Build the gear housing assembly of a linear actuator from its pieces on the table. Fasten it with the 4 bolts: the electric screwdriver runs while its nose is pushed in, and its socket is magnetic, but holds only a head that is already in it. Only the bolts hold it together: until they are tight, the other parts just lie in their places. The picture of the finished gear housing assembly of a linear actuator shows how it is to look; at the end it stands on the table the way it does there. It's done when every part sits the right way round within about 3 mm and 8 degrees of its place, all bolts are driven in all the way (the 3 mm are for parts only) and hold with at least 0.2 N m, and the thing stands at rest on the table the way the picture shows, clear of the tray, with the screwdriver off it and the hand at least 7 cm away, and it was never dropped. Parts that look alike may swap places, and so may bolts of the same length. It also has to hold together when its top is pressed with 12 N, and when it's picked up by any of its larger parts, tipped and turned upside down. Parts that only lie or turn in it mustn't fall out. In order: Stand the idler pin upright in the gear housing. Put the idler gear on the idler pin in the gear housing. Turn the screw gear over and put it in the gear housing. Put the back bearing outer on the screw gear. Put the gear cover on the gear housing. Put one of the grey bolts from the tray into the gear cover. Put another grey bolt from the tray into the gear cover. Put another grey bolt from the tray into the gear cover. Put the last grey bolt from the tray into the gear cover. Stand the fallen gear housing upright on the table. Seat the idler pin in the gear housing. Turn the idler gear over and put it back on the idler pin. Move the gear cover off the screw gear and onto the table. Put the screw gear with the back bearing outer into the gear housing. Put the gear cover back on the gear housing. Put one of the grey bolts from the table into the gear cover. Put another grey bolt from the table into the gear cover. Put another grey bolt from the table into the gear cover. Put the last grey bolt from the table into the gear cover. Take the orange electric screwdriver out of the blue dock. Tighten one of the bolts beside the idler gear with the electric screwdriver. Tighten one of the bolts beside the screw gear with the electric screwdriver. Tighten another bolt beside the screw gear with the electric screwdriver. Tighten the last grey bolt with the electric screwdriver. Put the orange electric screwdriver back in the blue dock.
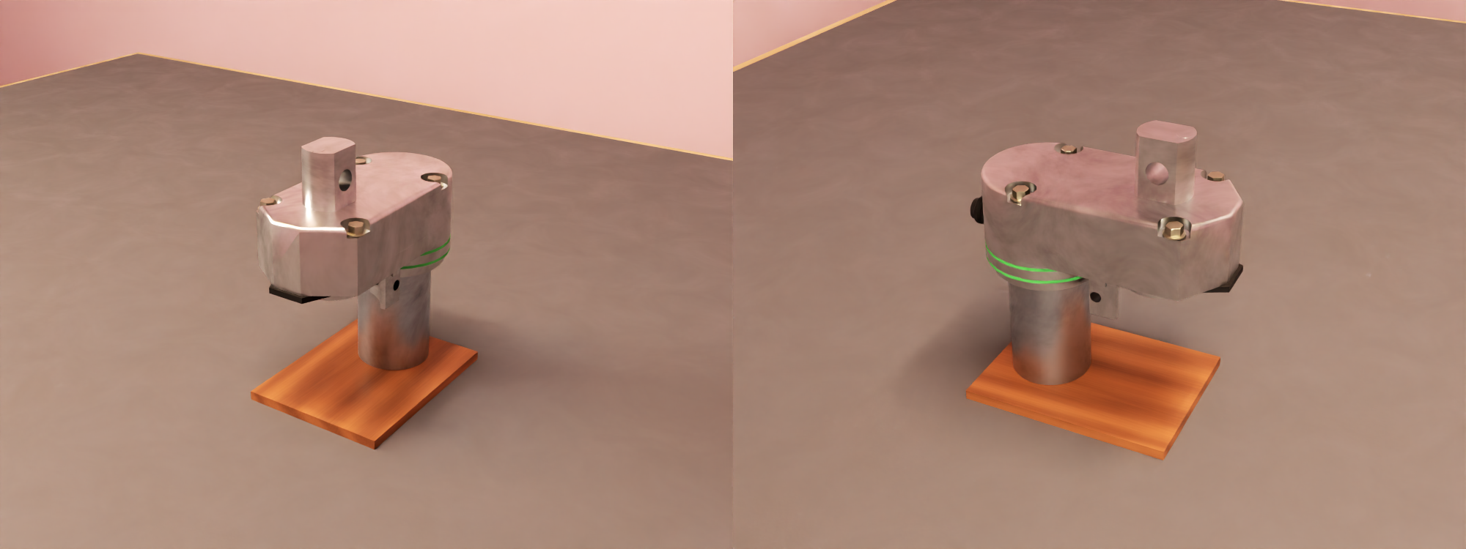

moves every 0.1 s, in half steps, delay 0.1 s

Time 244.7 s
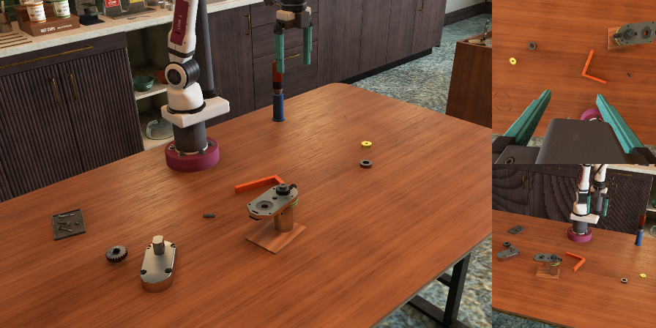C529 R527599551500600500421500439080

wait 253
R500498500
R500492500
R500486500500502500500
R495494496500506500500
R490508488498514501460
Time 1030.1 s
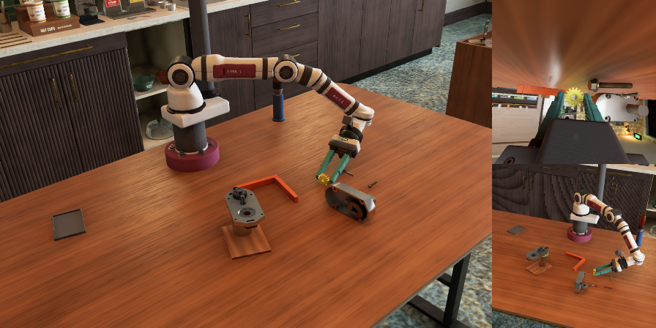C529 R547680543446543428580499440033

hold
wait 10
R500500500500500500514
R500500500500500500508
hold
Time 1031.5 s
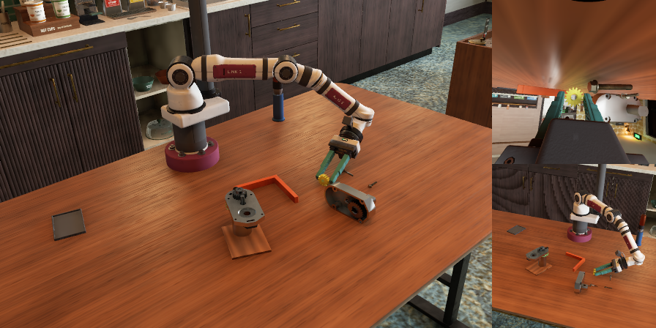C529 R547680543446543428580500440033

hold
hold
hold
R500500500502500499500
R500500500507500496500
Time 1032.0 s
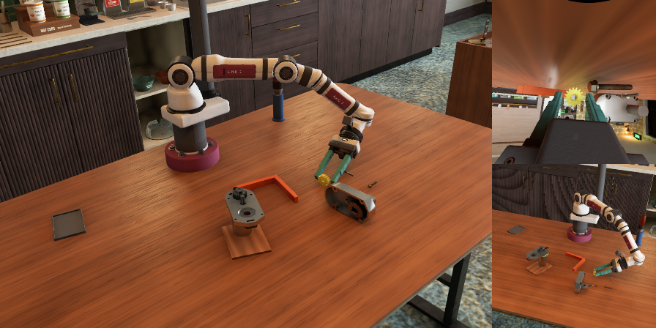C529 R547680543446543428580500440041

R502500499514500492500
R502498499521500484500
R499498498528500477500
R499498498537500472500
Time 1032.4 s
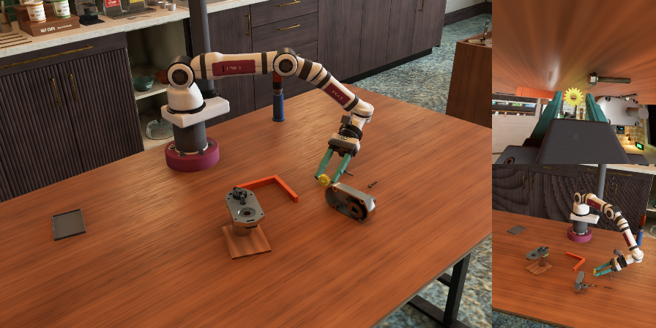C529 R547680543448550431580500440041

R500498500544500468500
R501498502547500466500
R501498502549502465500
R500498500550502466500
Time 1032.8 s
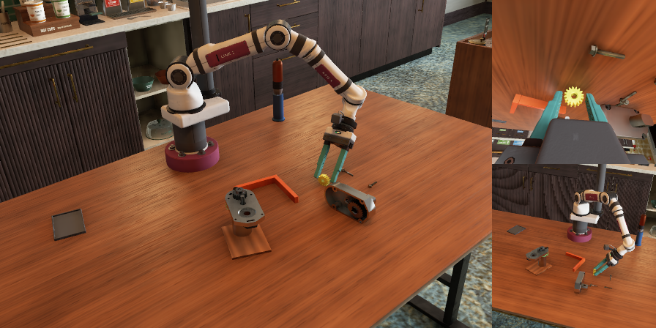C529 R547680543464579451580499440041

R500498500547500466500
R500500500547500466500
R500500500547500466500
R502500499545500467500
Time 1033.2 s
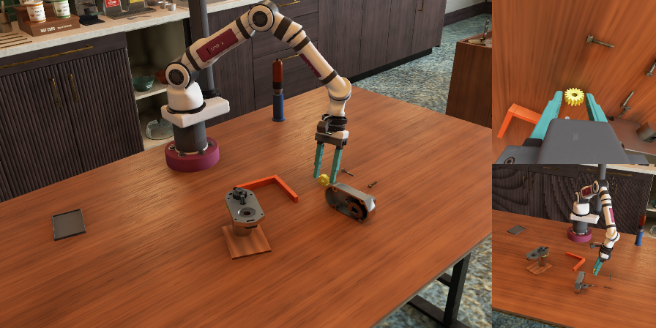C529 R547679543483596478579500439041

R502500499542500469500
R499500498540500470500
R500500500542500469500
R500500500545500470500
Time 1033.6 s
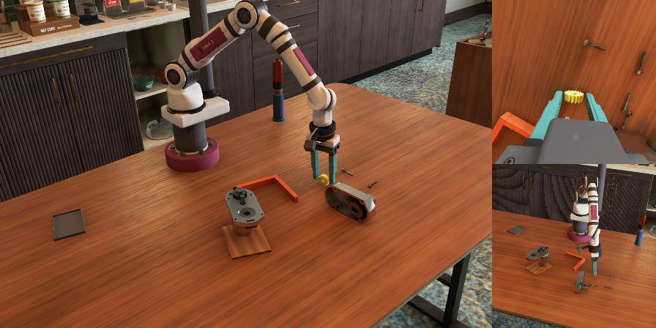C529 R546679542509599512579500439041

R502502499544500468500
R503502501544500468500
R501502502539500471500
R500502500532500475500
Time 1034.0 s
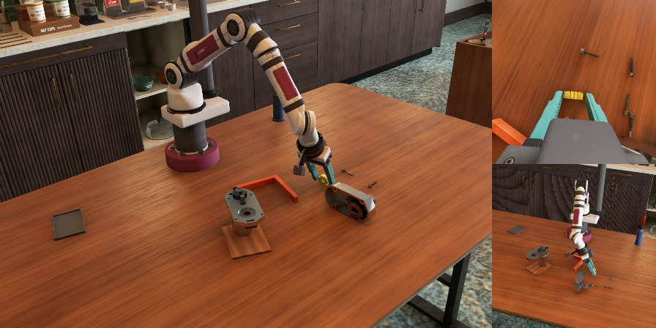C529 R547679542530586541579501439041

R500502500523500481500
R500502500516500488500
R500502500511500491460
hold
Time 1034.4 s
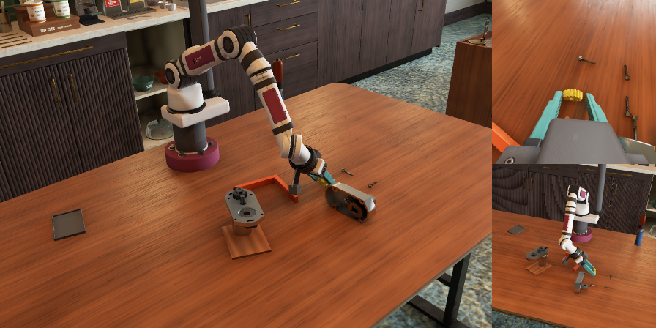C529 R547679541542572555579500439041

hold
hold
hold
hold
hold
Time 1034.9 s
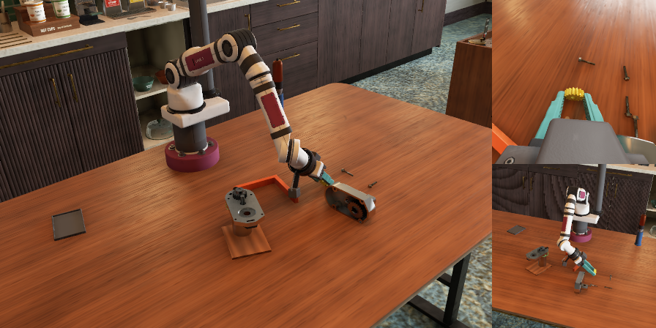C529 R546679541543570557579500439033

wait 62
R500494500
R498484501
R494472501499500503500
R486462500498498508500
R477460498497496511500
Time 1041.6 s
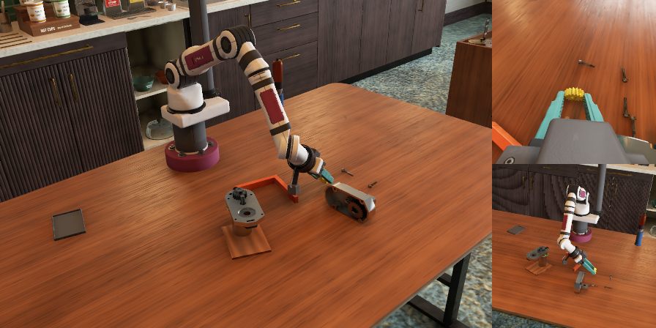C529 R546676541543570556579500439033

R467466497497494514500
R456468494493492519500
R438462492488490526500
R422456485484488531500
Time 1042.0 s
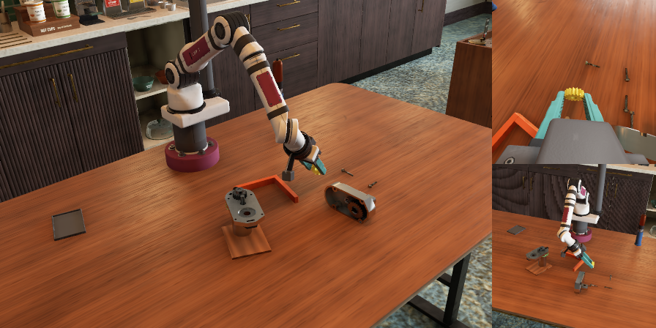C529 R540669541535576555581506441033

R412454477480486536500
R407454469477486538500
R404454463474486538500
R406456455472486534500
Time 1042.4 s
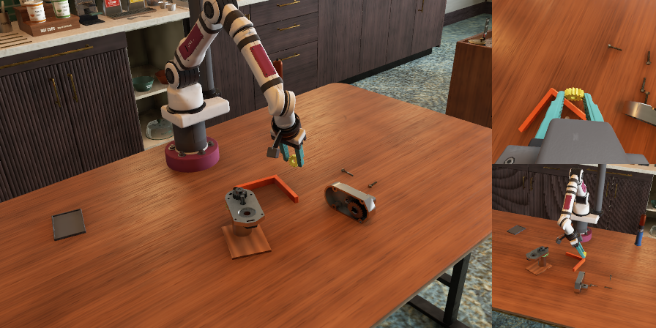C529 R525660537515587547583515446033

R410460448469486534500
R415462440466486533500
R421462434463486531500
R427462428460486527500
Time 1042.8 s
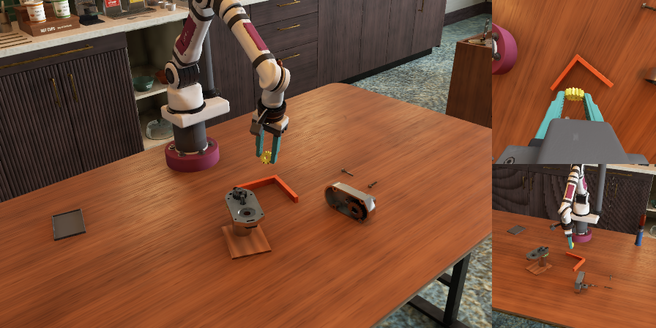C529 R504651527488596525583524449033

R434462421458484524500
R443460417456482520500
R453456414454480517500
R464456412451478512500
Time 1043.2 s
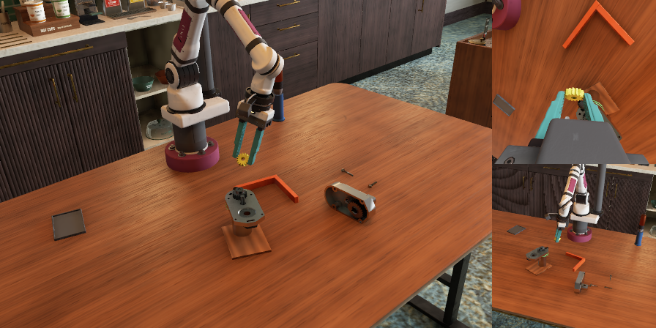C529 R491644513473596500584523451033

R474460413450474507500
R488470418450470503500
R506484423452468499500
R520504438457466496500
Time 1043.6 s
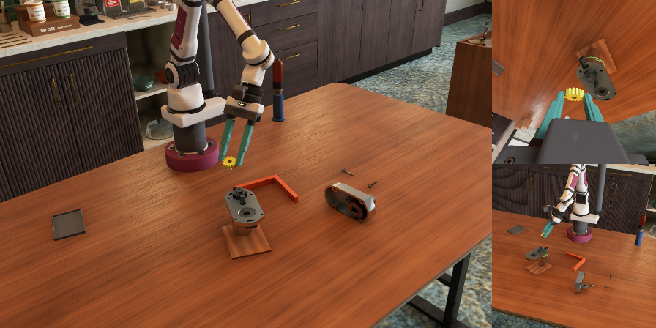C529 R484636494470586459591513461033

R527522457465468493500
R527532476476472492500
R523536488486478492500
R516536495492486495500
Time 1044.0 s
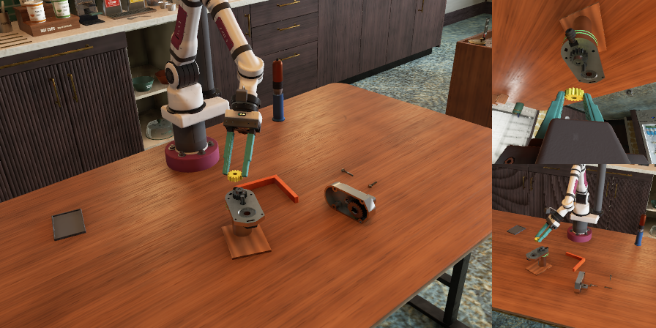C529 R488639484484574434598502479033

R511536498496492498500
R506534501
R503526501
R500516500
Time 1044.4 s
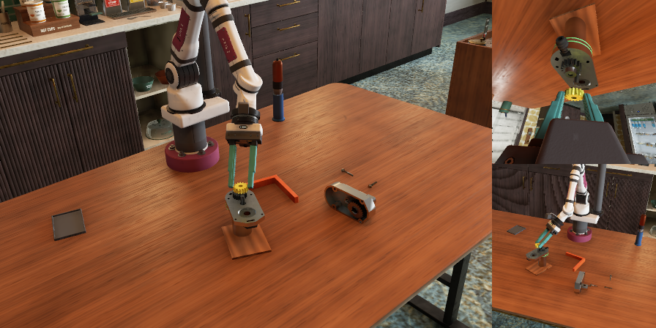C529 R490646483490571430599499486033

R500508500
hold
hold
hold
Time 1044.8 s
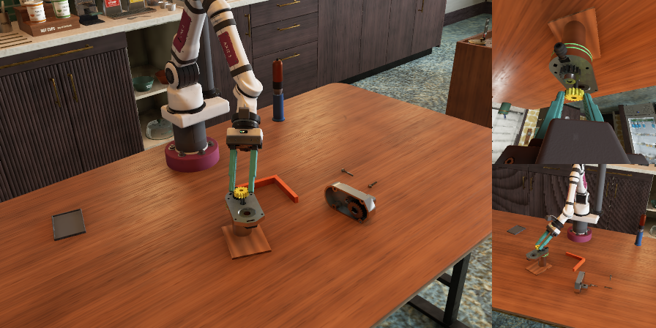C529 R490649483491571430599499486033

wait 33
R503502501
R503504501
R503506501
R502508499
R500510500
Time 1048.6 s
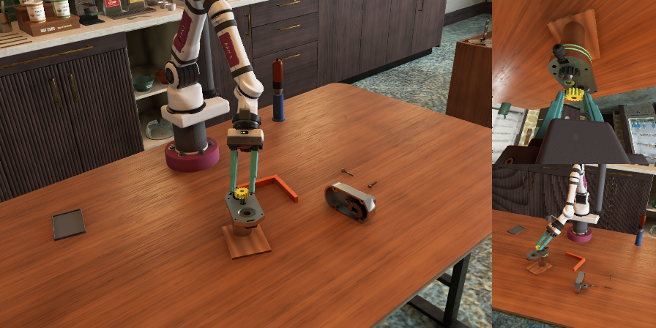C529 R491649483491571430599499486033

R499510498
R499510498
R501506497500496500500
R502502499499490498500
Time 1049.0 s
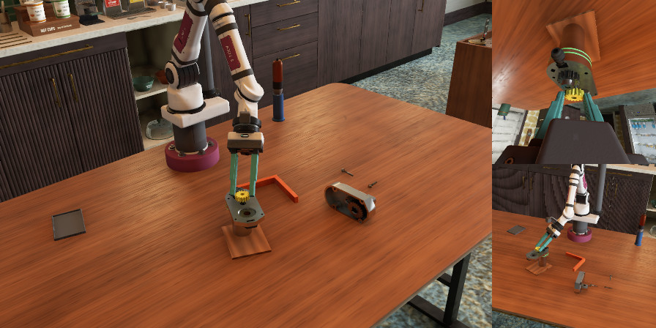C529 R491652483491571431599499486033

R502502499500490500500
R500502500500494500500
R500502500500506500500
R499502498500518500500
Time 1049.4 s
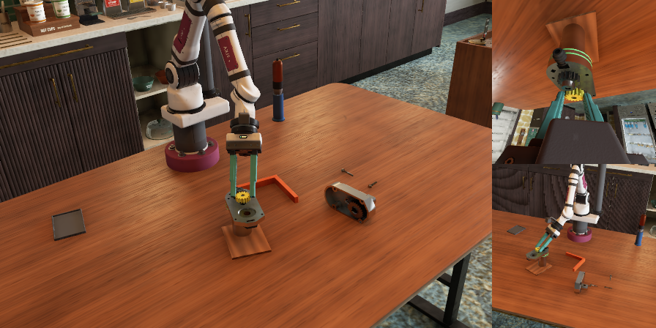C529 R491652483495571430600499492033

R500504500500522500500
hold
R500502500500498500500
R499500498500482500500
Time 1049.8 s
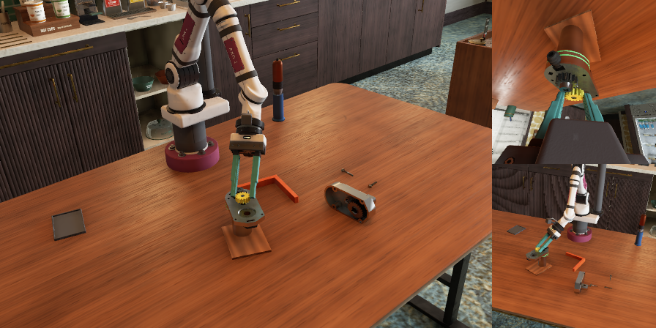C529 R491652483487571431598499480033

R499500498500482500500
R500500500500494500500
R500500500498504501500
R500502500498506501500
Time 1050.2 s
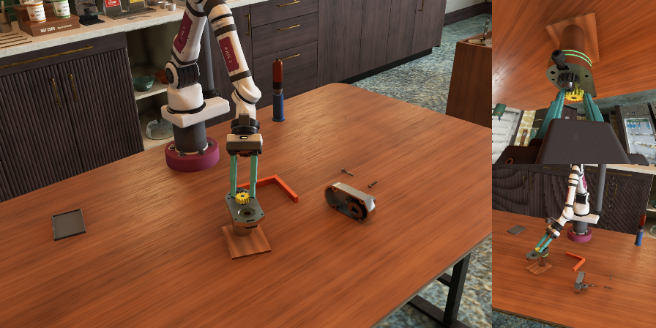C529 R491652483493571430599499489033

R500504500500504500500
R500508500
R500508500
R500508500
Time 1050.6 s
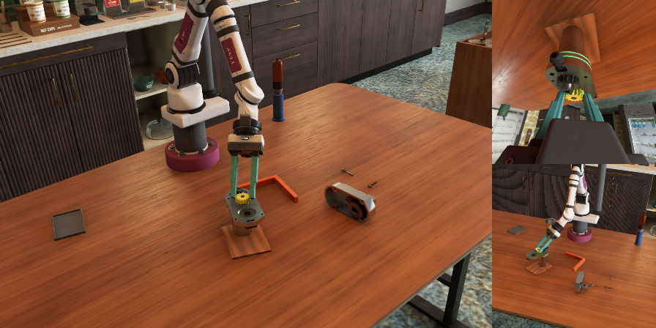C529 R491653483491571430599499486033

R500506500
R500506500
hold
R498504501
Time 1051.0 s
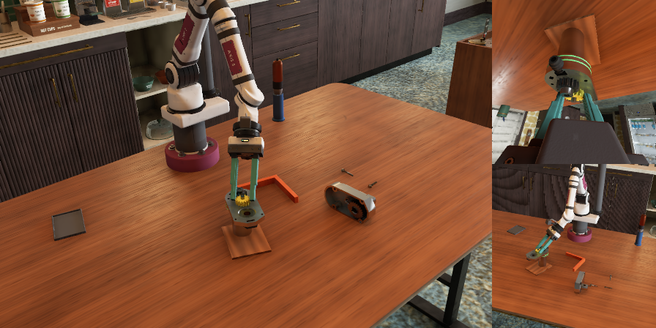C529 R491655483491571430599499486033

hold
hold
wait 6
R500504500500500500514
R500504500500500500511
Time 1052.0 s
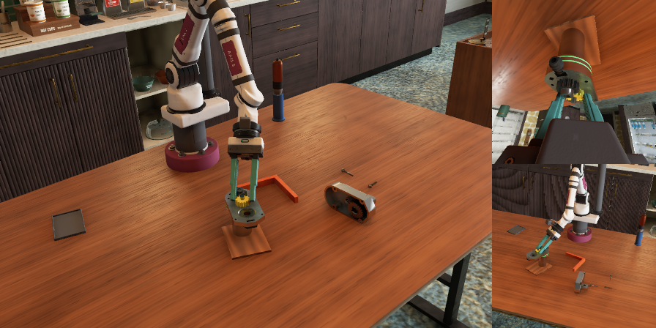C529 R491655483491571430599499486033

hold
hold
R500498500
R499492503
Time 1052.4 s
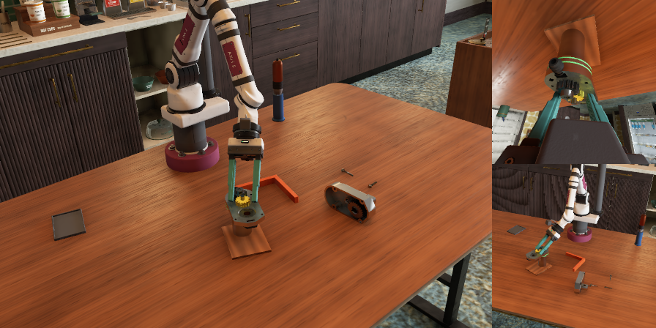C529 R491655483491571430599499486044

R500486504
R503478508
R502474511
R501478509
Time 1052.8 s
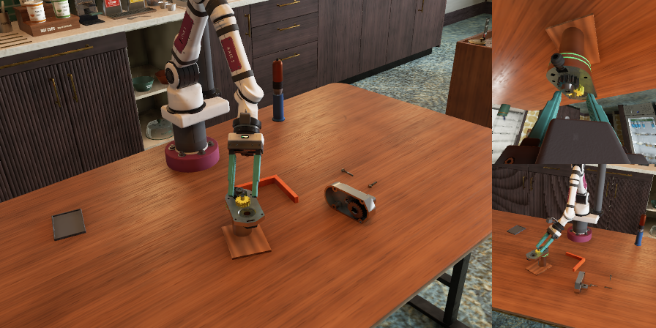C529 R491652485491571430599499486044

R500486504
hold
hold
hold
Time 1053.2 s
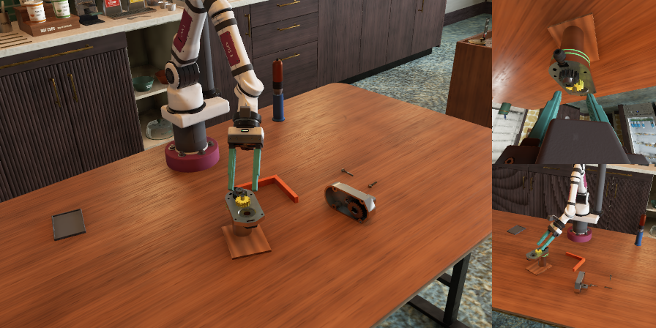C529 R491649485491571430599499486044

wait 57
R500498500
R500490500
R501480502500500500506
R503472501
R506470501500502500500
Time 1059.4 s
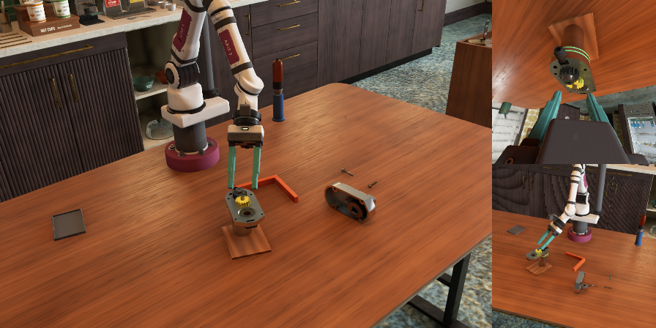C529 R491647486491571430599499486044

R513476501501504497500
R520482502502504496500
R536484505503508493500
R552482512503512489500
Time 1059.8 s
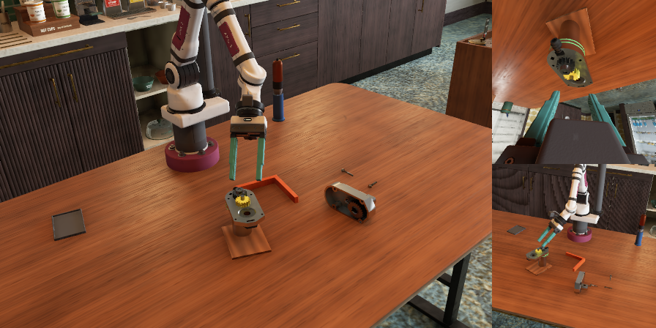C529 R493642486491571431599498484050

R573482515502518485500
R588486520502522485500
R596496525501524483500
R598506528503524482500
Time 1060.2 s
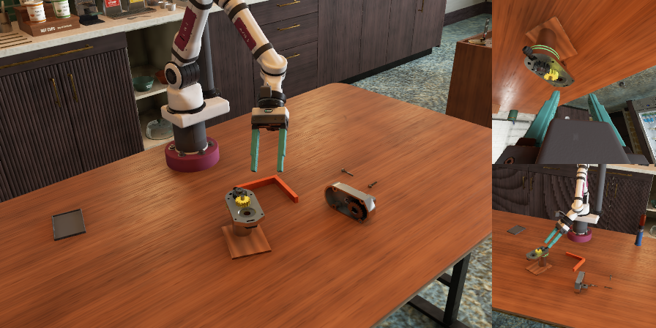C529 R508638489489574433595489472050

R599514530501524483500
R597518531499524484500
R597524534499524484500
R595526535498522485500
